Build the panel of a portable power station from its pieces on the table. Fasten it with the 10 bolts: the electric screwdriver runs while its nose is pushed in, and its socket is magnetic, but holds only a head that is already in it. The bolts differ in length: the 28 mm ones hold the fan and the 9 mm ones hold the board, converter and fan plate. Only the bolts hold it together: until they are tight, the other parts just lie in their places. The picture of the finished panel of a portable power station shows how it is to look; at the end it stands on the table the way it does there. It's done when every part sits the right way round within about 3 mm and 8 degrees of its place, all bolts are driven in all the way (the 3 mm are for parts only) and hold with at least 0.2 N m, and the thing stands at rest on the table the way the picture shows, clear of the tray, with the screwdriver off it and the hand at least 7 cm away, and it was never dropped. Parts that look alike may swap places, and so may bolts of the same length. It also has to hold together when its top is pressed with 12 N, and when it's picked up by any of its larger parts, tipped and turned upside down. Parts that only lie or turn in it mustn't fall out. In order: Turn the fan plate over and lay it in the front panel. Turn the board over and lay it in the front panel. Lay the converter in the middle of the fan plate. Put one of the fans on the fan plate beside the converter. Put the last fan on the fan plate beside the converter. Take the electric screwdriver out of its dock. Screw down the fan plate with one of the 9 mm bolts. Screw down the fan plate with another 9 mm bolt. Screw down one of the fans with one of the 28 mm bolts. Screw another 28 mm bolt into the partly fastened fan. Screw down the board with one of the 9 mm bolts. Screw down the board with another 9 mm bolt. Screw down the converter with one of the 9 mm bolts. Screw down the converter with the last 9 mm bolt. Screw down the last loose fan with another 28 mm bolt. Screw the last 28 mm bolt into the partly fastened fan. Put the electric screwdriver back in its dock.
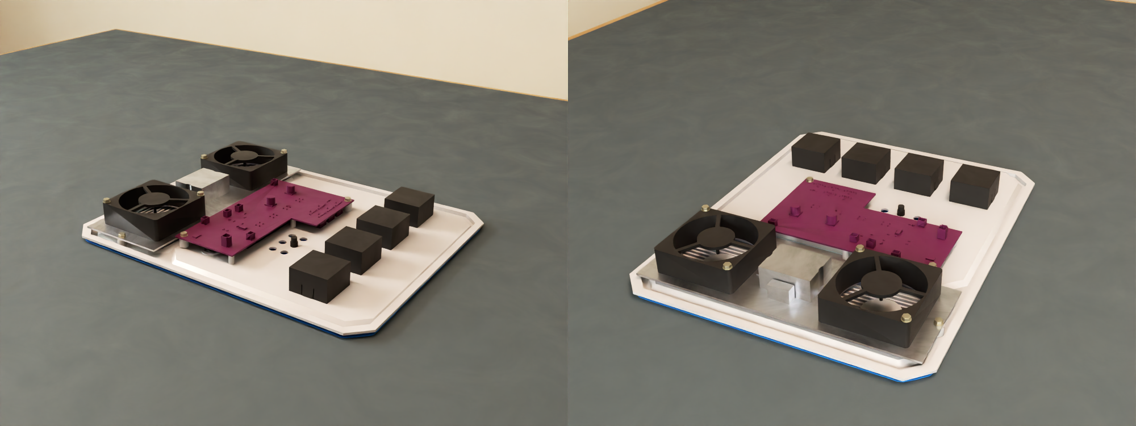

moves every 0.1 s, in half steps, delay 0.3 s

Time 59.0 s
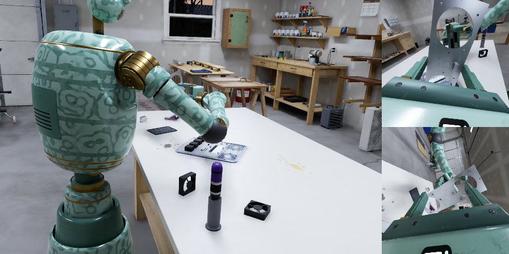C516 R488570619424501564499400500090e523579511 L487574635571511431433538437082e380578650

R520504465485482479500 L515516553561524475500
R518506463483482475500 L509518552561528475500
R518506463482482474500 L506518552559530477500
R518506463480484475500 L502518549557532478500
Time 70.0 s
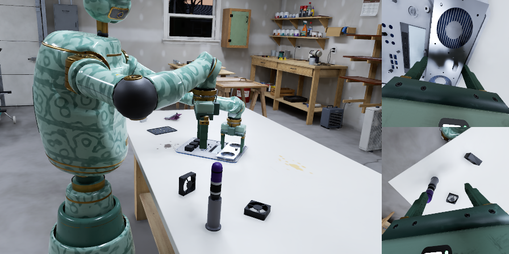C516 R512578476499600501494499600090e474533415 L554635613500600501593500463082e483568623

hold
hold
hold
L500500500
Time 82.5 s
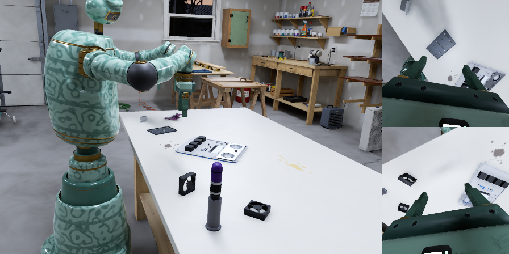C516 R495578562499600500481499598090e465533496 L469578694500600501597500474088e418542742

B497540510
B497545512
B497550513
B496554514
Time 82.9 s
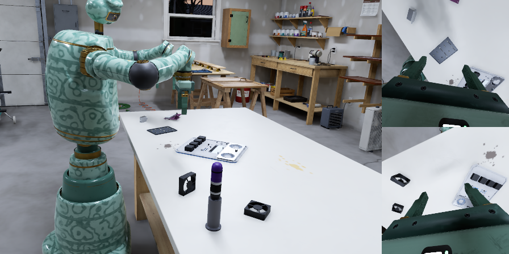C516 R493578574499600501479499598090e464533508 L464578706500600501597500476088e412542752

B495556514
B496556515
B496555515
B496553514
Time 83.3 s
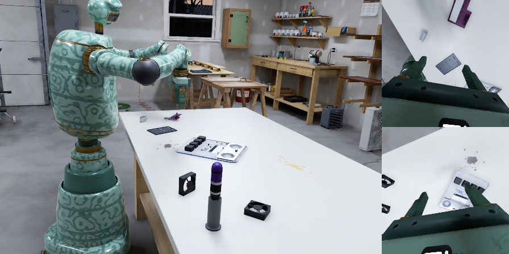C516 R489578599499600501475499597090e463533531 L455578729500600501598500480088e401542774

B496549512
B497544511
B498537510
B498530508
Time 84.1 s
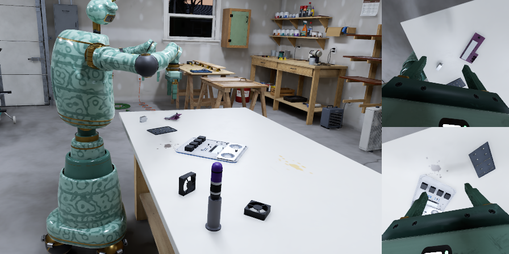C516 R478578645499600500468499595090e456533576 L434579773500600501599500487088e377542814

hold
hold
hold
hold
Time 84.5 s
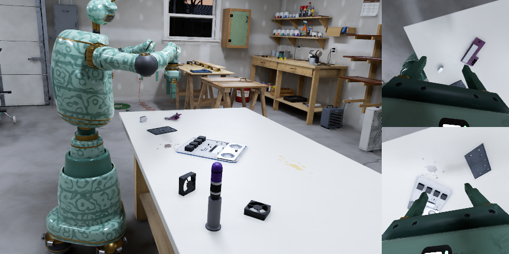C516 R477578649499600500468499595090e456533580 L432578776500600501599500487088e375542817

hold
hold
hold
hold
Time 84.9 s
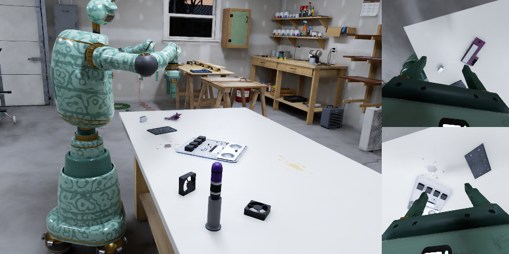C516 R477578649499600500468499595090e456533580 L432578777500600501599500487088e375542817

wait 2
L500500500500500500489
L509506499498500501500
L522516497494502502500
L540530495492504503500
L554540494489506502500
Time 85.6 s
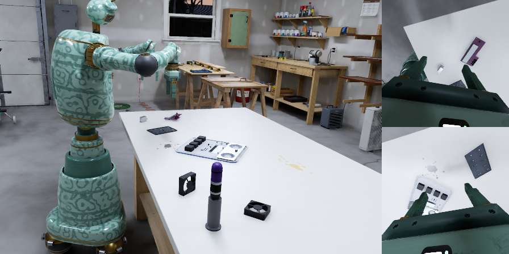C516 R477578649499600500468499595090e456533580 L432578776500600501599500487086e375542817

L564550495489508502500
L568558497493510500500
L569564499495510496500
L568568500498510494500
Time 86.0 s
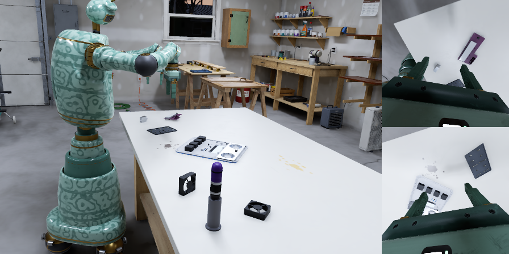C516 R477578649499600500468499595090e456533580 L442586775497600494599502484077e381547814

L564570502504512492500
L561572504508512490500
L557572502509512489500e525556451
L550568499509512489500
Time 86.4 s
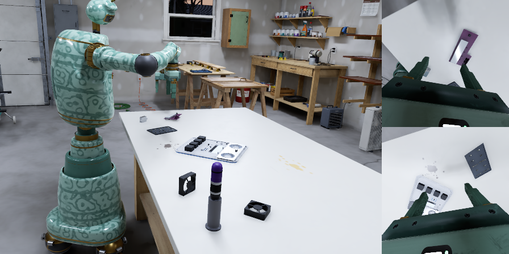C516 R477578649499600500468499595090e456533580 L455598775497600491597501477077e391558806

L535552498509510492500
L522532500507506493500
L512512499
hold
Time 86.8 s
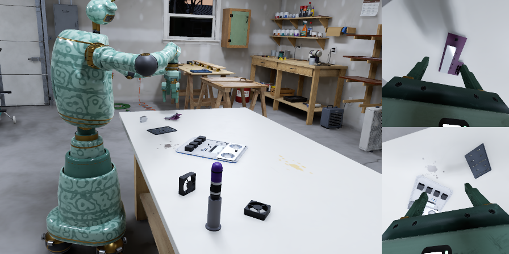C516 R477578649499600500468499595090e456533580 L469615775503600497594496467077e397568796

hold
hold
L498500501
hold
hold
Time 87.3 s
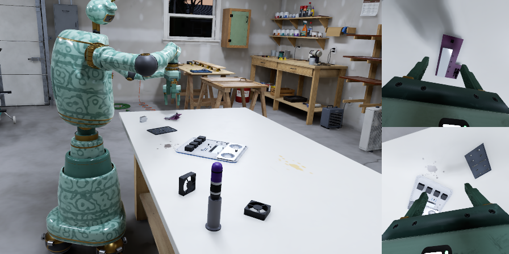C516 R477578649499600500468499595090e456533580 L471618775505600499594495465077e398571793

L500498500
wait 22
L501504497
L501512494
L502526492
L505538489
L508544487
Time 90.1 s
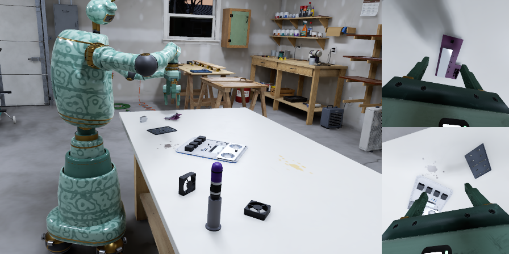C516 R477578649499600500468499595090e456533580 L471618775505600499594495466077e398571793

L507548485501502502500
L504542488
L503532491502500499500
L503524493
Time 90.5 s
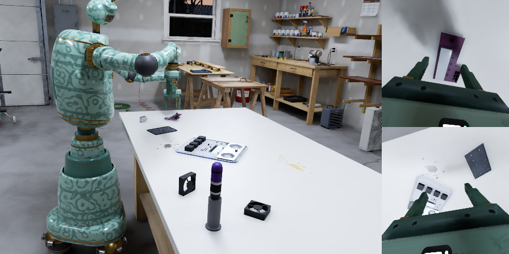C516 R477578649499600500468499595090e456533580 L472626773505600499594495466077e399574790

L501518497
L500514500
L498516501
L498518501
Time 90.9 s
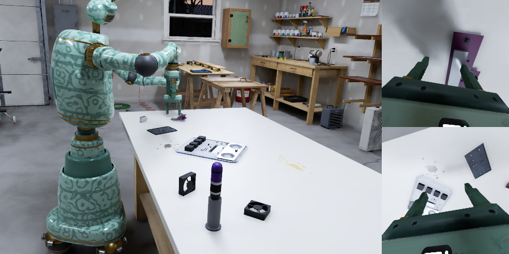C516 R477578649499600500468499595090e456533580 L473634771505600500594496465077e400577786

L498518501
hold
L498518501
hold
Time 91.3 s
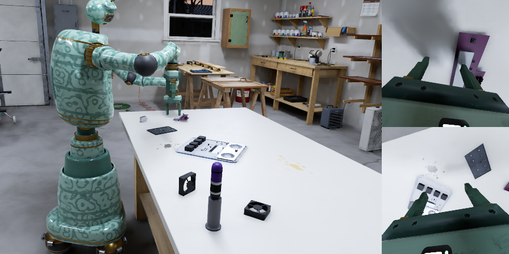C516 R476578649499600500468499595090e456533580 L474634771507600499593493465076e399577786

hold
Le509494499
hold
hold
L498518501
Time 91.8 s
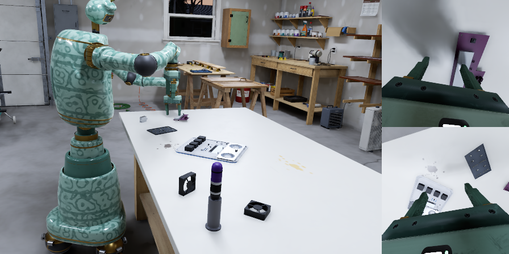C516 R476578649499600500468499595090e456533580 L474634771508600499593492465076e399578786

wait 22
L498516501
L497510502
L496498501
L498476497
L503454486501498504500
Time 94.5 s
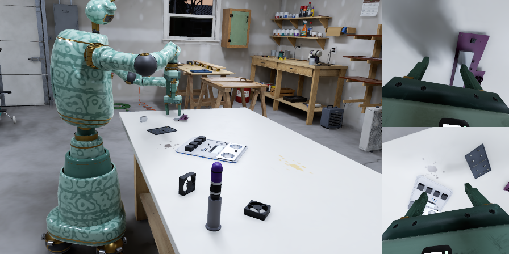C516 R476578649499600500468499595090e456533580 L474634771507600499593493465077e399577787

L510444464498496501500
L517450443497496499500
L524456428498494501500
L526464421498490501500
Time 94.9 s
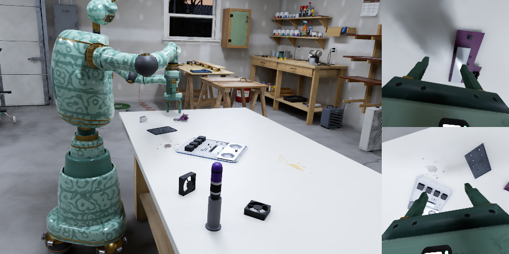C516 R477578649499600500468499595090e456533580 L474628769505600499594495466077e401575788

L527474423500490500500
L523486431501490502500
L517496447501492502500
L508500466502496499500
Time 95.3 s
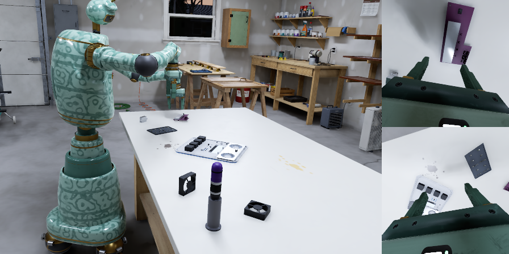C516 R477578649499600500468499595090e456533580 L478620755505600498595494471077e408571783

L501500484502498499500
hold
hold
hold
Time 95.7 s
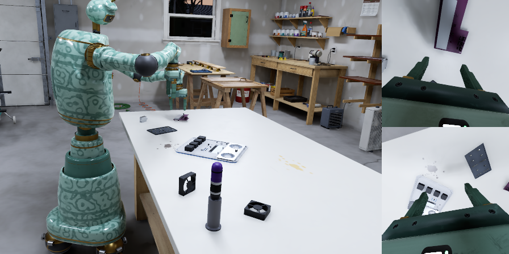C516 R477578649499600500468499595090e456533580 L482618743505600500597495476077e414570775

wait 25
L499498503
L503498522498502501500
L505498550499502503500
L509500576
L513500593
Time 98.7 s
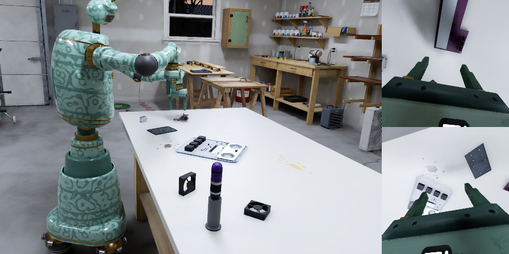C516 R477578649499600500468499595090e456533580 L482618743505600500597495476077e414570775

L513498586499498498500
L510498568501498497500
L505498540501498497500
L502498513
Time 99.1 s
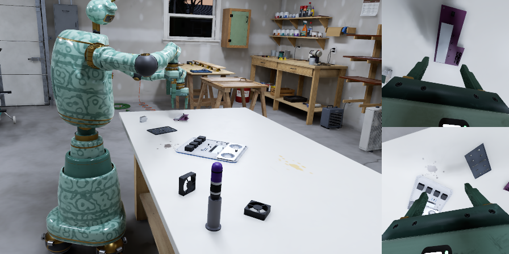C516 R477578649499600500468499595090e456533580 L484618758503600499597497475077e413567779

hold
hold
hold
hold
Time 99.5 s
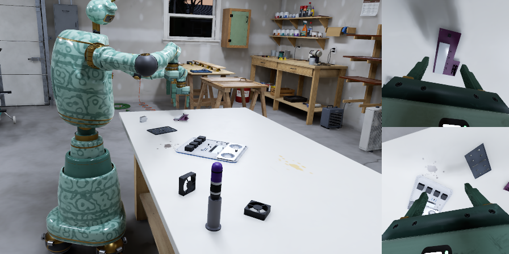C516 R477578649499600500468499595090e456533580 L486618768505600499597495476077e412566782

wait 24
L500502500
L500508500
L500520500
L499534498
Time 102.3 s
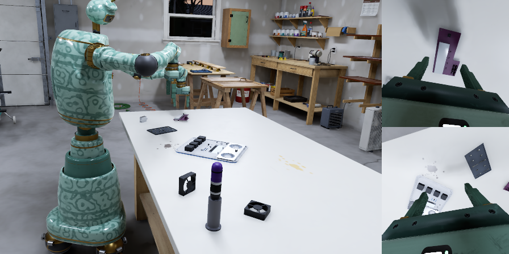C516 R477578649499600500468499595090e456533580 L486618767505600499597495477077e412566782

L500544500
L500546500502500499500
L500542500
L500538500
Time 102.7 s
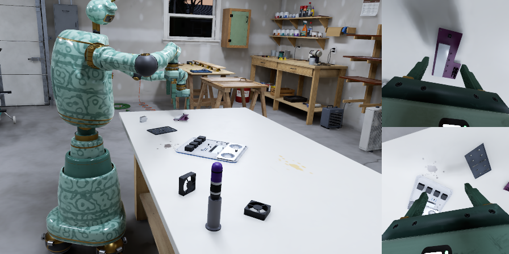C516 R477578649499600500468499595090e456533580 L486624767505600499597495476077e412568780

L500528500502498499500
L500518500
L500512500
L500512500
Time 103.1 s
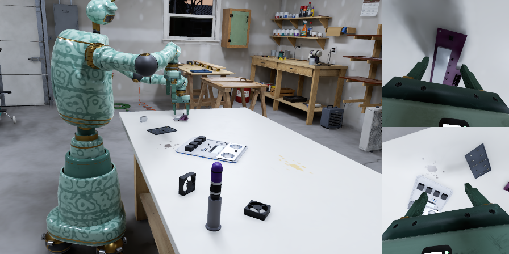C516 R477578649499600500468499595090e456533580 L487633767505600500597495477077e412571777

L500510500
L499506498
hold
L498500501
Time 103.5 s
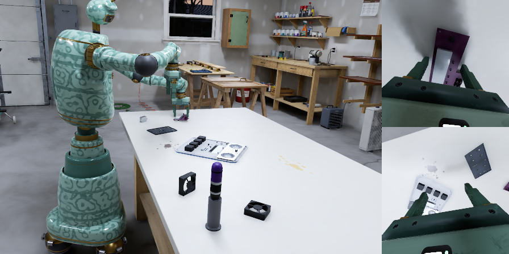C516 R477578649499600500468499595090e456533580 L487636767505600500597495477077e412571776

hold
hold
hold
Le500508490
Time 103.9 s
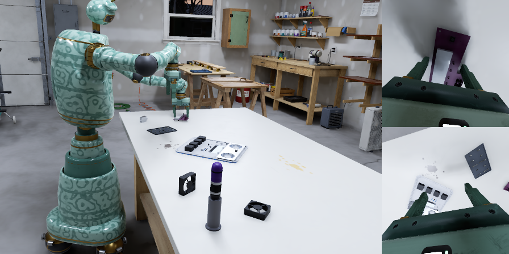C516 R477578649499600500468499595090e456533580 L487637767505600500597495477077e412572775

hold
hold
hold
L499498498500500500460
L499498498500500500460
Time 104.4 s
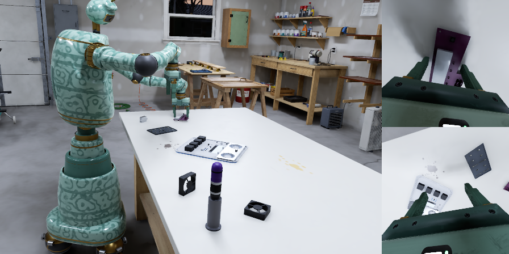C516 R477578649499600500468499595090e456533580 L487637768505600500597495477077e412573774

L500500500500500500460
L500500500500500500490
L500500500500500500490
L500500500500500500490
hold
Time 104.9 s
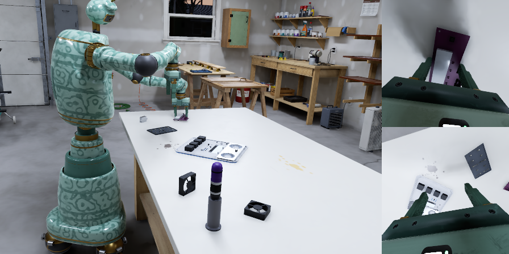C516 R477578649499600500468499595090e456533580 L487637767505600500597495477063e412573774

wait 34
L500494500
L500486500
L500472500
L497460499
R500498500 L490450500494496499500
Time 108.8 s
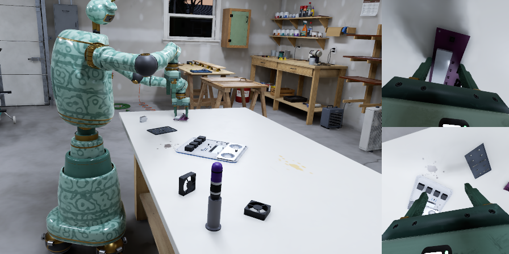C516 R477578649499600500468499595090e456533580 L487636767505600500597495477063e412573774

R502496503504498502515 L478448496489492498500
R511488512509494506500 L457446493479482497500
R521480520516490513500 L439442489469472497500
R530472533526488521500 L427440485459466497500
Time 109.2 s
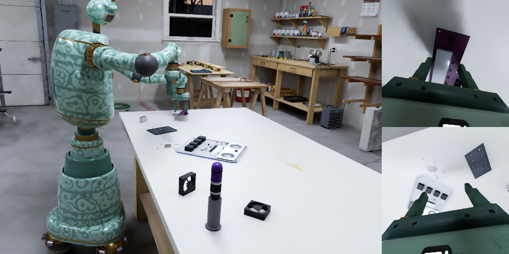C516 R477578649498600501468499595090e456533580 L485627767506600498598494480063e411572778

R538466544536484524500 L424438477453462498500
R538466552542482527500 L426438470449460503500
R533472552546484529500 L430438468447460507500
R526478555550488527500 L437438465446460513500
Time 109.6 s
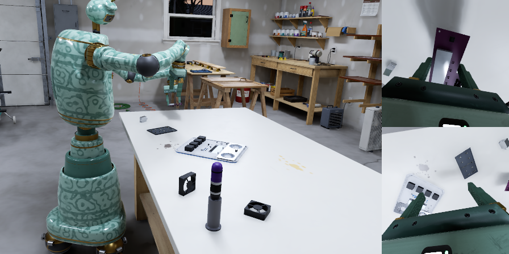C516 R482573654486598515462480590105e457534582 L472615765513596477599488503063e398574790

R518482558551492525500 L448436463444460517500
R510486561554498526500 L459436458443462520500
R504492563554502526500 L469438451442462525500
R497496563555506523500 L478442447443466530500
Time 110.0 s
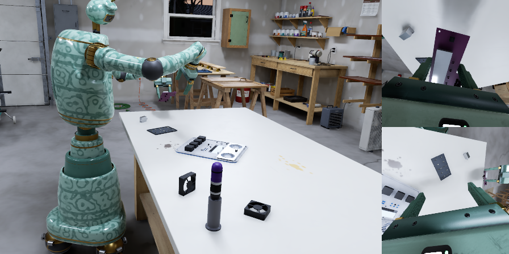C516 R489567666464582545460443572105e461538588 L458602758519583447593501536063e381575801

R491500564555512523500e485576510 L485444447442468532500
R485508566553518524500e472598512 L495448447444470536500
R479516568553522524500e456620520 L503450444446474537500
R477518562548524521500e444620528 L513452440448476538500
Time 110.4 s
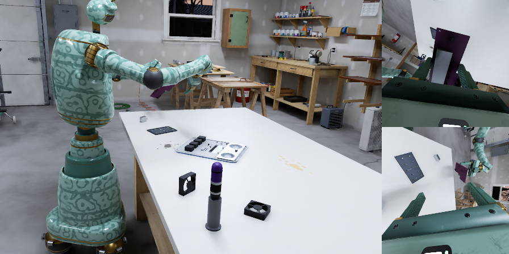C516 R490565679452549573475413542105e461549593 L452589747523560423578536552063e372575804

R476518557538524517500 L520454438449478542500
R477514552526518514500 L529460436450482544500
R478508546516510509500 L537464434451484546500
R484502540508506504500 L544466433454486546500
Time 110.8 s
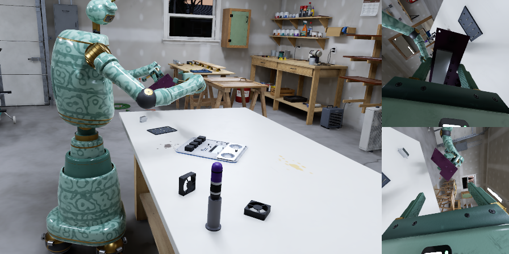C516 R486569693460512591494401510105e453572598 L454578735527534410551575543063e371579802

R487502533 L548468436456488545500
R488500525 L539474447464490536500
R492498517 L528482464475494524500
R497498509 L516490481486496512500
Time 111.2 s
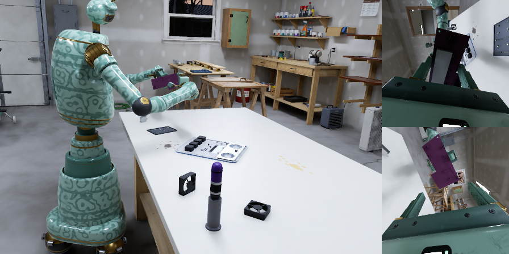C516 R483570702467500594500400500105e447582602 L461571722529513405521596519063e378583795

R498500504
hold
hold
hold
